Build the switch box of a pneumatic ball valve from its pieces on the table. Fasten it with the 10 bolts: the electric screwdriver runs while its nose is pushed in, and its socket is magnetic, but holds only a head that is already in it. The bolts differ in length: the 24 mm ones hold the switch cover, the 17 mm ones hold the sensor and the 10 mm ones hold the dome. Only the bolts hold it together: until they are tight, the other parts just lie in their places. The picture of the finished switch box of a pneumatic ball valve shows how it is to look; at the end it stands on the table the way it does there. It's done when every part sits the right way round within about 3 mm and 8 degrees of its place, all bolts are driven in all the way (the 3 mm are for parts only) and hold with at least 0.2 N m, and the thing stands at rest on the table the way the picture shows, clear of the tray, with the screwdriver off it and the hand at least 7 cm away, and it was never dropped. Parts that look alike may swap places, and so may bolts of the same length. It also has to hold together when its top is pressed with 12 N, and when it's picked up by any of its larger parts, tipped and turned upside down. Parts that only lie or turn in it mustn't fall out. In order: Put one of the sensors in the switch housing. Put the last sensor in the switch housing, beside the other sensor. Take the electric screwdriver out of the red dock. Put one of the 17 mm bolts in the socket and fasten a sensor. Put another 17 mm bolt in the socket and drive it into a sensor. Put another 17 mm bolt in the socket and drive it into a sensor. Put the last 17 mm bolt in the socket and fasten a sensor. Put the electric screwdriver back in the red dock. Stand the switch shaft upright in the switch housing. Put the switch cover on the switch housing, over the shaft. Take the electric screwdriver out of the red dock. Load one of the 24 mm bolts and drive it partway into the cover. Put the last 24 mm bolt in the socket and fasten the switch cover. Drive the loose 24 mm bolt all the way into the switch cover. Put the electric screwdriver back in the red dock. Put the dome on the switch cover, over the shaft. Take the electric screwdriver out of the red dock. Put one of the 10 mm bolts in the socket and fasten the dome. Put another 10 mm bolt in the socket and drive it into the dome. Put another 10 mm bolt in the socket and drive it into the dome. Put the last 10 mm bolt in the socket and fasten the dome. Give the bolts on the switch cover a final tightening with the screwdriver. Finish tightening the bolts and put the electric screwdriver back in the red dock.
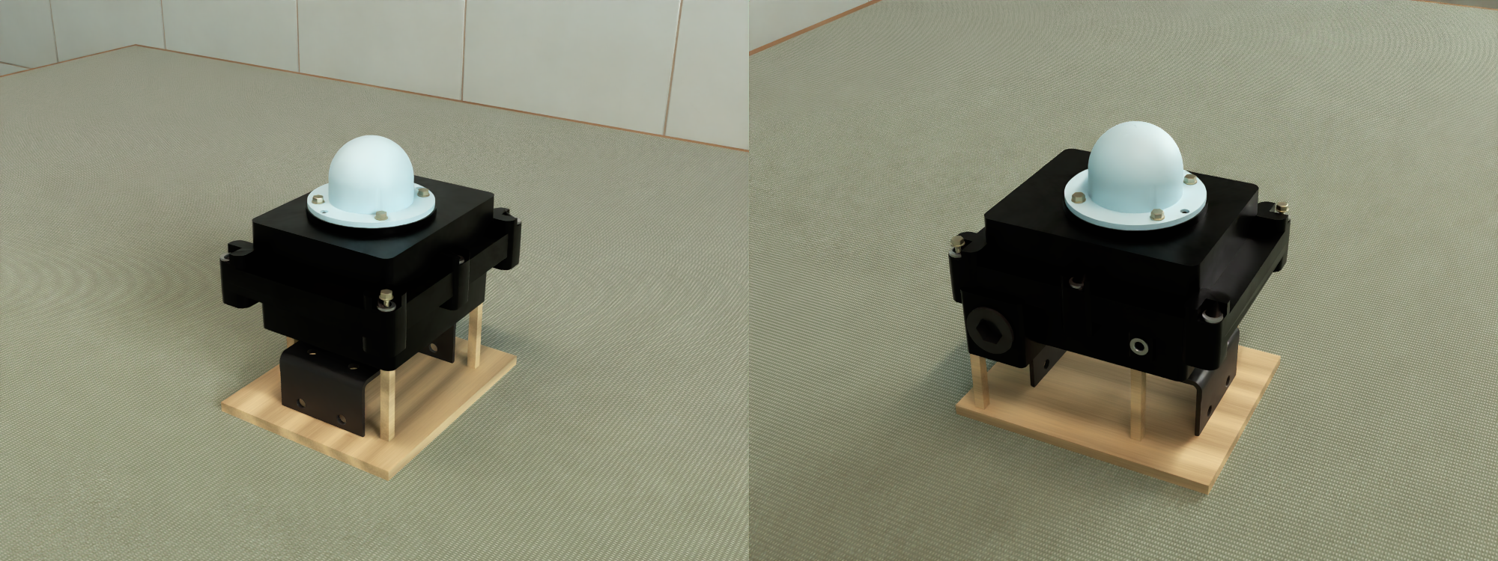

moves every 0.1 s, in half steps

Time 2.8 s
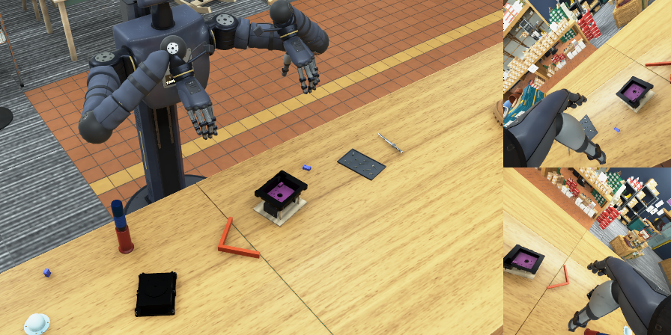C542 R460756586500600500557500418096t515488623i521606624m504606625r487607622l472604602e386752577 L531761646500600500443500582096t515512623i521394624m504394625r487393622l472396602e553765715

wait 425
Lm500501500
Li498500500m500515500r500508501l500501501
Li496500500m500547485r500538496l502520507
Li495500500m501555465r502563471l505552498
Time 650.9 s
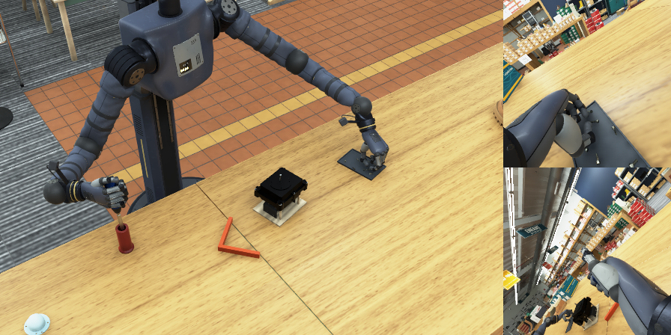C542 R407783559586489550549490414000t564596579i522551583m505548582r488547581l470554581e357817631 L600849638491598483442509581002t518465606i519441608m506457574r490460567l479461560e538792725

R501472502m500499495r500499496l500499499
R501490502i500498496l500499499
R501498502m500499495r500499496
Rm500499495r500499496l500499499
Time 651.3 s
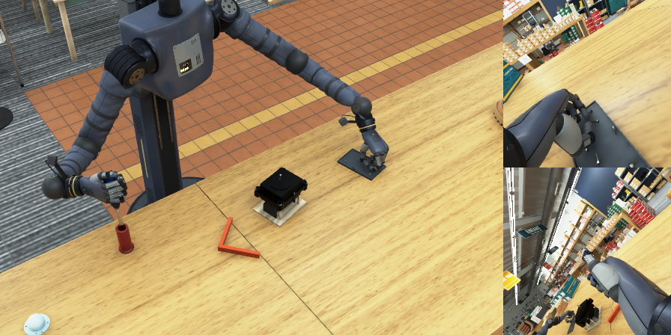C542 R407780559586489550549490413000t564596579i522549583m505547581r488545580l470553580e356817631 L600849638491598483442509581002t518465606i519441608m506457574r490460566l479461560e538792725

R500498500498500501500i500498496m500499495
Rm500499495r500499496l500499498
Rr500499496
Ri500499495m500499495r500499496l501499498
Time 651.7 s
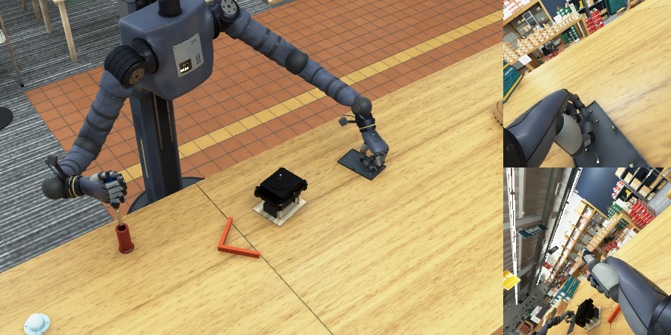C542 R407779559586489550549489413000t565596579i522548582m505546581r488544579l470552579e356817630 L600849638491598483442509581002t518465606i519441608m506457574r490460567l479461560e538792725

Ri500499495r500499496
Rm500499495
Ri500499495r500499496l500499498
Rm500499494
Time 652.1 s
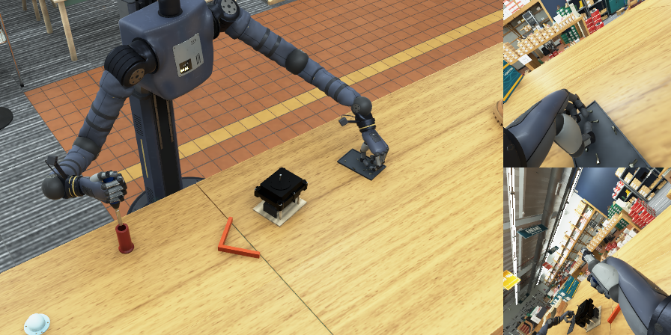C542 R407779559586489550549489413000t565595579i522547582m505545580r488543579l471551579e356817630 L600849638491598483442509581002t518465606i519441608m506457574r490460566l479461560e538792725

Ri500499495r500499496
Rl500499498
Ri500499495r500499496
hold
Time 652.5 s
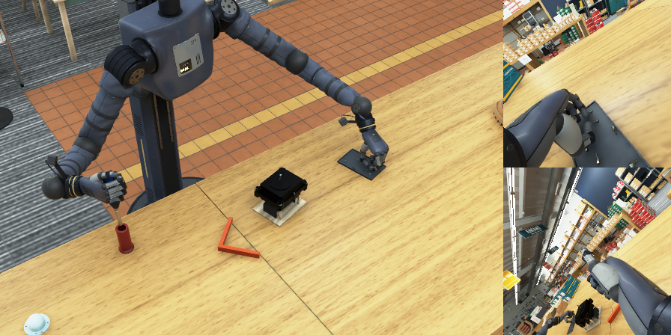C542 R407779559586489550549489413000t565595579i522546581m505544580r489542578l471551578e356817630 L600849638491598483442509581002t518465606i519441608m506457574r490460567l479461560e538792725

Ri500499495r500499495l500499498
hold
Rm500500494
Ri500499495l500499498
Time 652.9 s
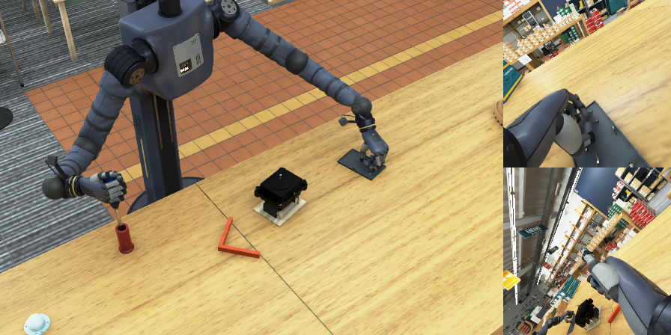C542 R407779559586489550549489413000t565595579i522546581m505543579r489541578l471550578e356817630 L600849638491598483442509581002t518465606i519441608m506457574r490460567l479461560e538792725

Rm500500494
hold
Rm500500494
Ri500499495l500499498
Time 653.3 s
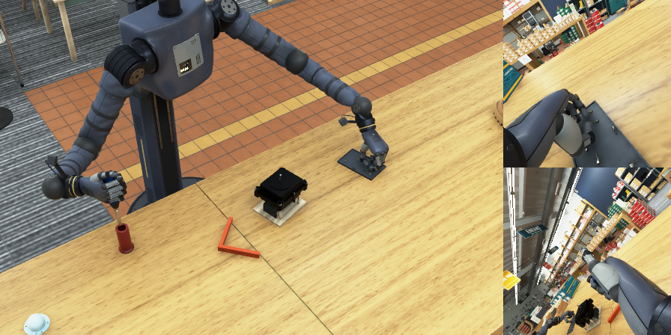C542 R407779559586489550549489413000t565595579i522545581m505543579r489541577l471549578e356817630 L600849638491598483442509581002t518465606i519441608m506457574r490460567l479461560e538792725

hold
Rm500500494
hold
Rr500499495l500499498
hold
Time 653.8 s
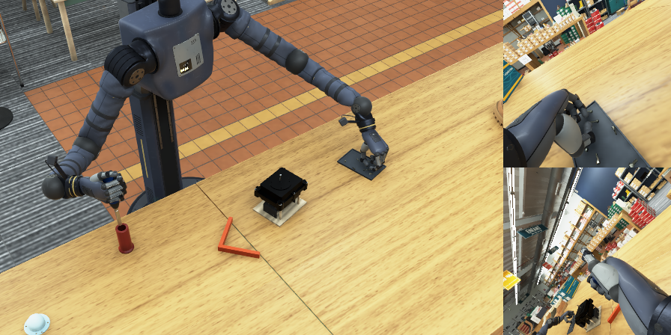C542 R407779559586489550549489413000t565595579i522545580m505542579r489541577l471549577e356817630 L600849638491598483442509581002t518465606i519441608m506457574r490460566l479461560e538792725

Rm500500494
Ri500499495l500499498
hold
hold
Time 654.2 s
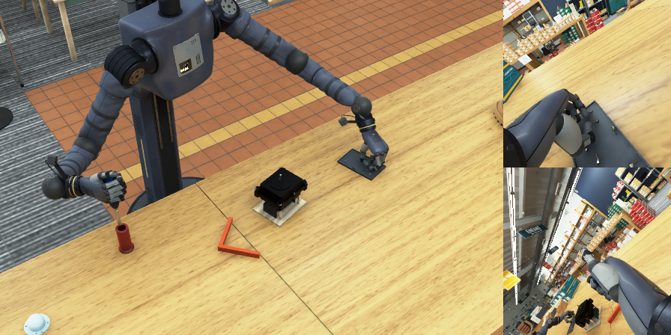C542 R407779559586489550549489413000t565595579i522544580m505542578r489540577l471548577e356817630 L600849638491598483442509581002t518465606i519441608m506457574r490460566l479461560e538792725

Rm500500494r500500495l500499498
Ri500499494 L500504500
L500512500502502499500
L498516501
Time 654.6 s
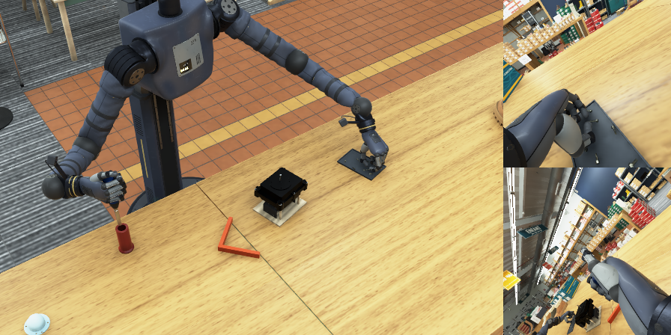C542 R407779559586489550549489413000t565595579i522544580m505541578r489540576l471548577e356817630 L600850638491598483442509581002t518465606i519441608m506457574r490460566l479461560e538792724

Rm500500494r500500495l500499498 L499516498
L499512498
L500508500
Rm500500493r500500495
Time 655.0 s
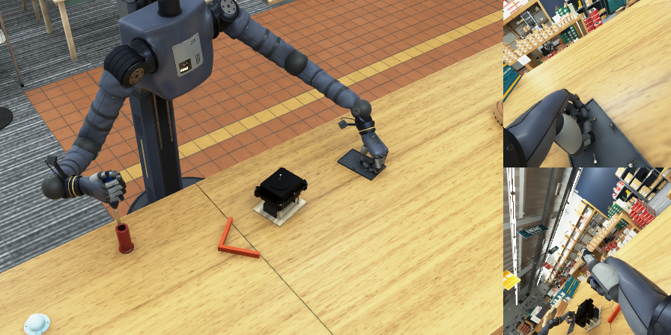C542 R407779559586489550549489414000t565595579i522544580m505541578r489539576l471547577e356817630 L600852638491598483443509581001t518465605i519441608m506457574r490460567l479461560e538793723

Rl500499498
Lt500500501i500501500r500500499
Lt500497500i500503499m500500498r500500498l500500499
Rr500500495 Lt500495498i500505497m500500497r500500497l500500497
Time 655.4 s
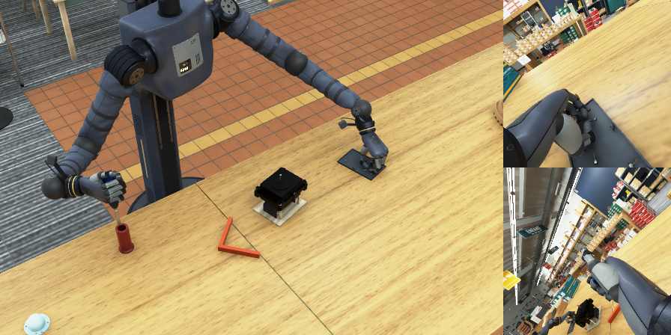C542 R407779559586489550549489413000t565595579i522543580m505541578r489539576l471547577e356817630 L600852638491598483442509581000t518464605i519442608m506457574r490460566l479461559e538793723

Lm500500497r500500497l501500497
L498506501t500497499i501503498m500500497r500500497
R501498502 Li500502500m500500497r500500497l501499497
Lm500500497r500500497
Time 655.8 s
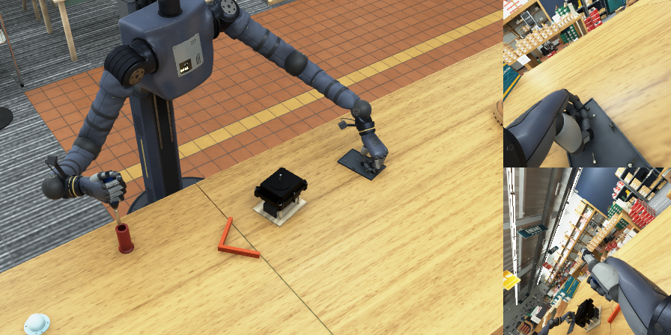C542 R407779559586489550549489414000t565595579i522543580m505541578r489539576l471547577e356817631 L600852638491598483443509581000t518460603i519445605m507457570r490460562l479461556e538793723

Lt500499501i500502500m500500497r500500497l500500498
Li500503499m500500497r500500497l500500498
Lt500498500m500500497l500500498
Lm500500497r500499497
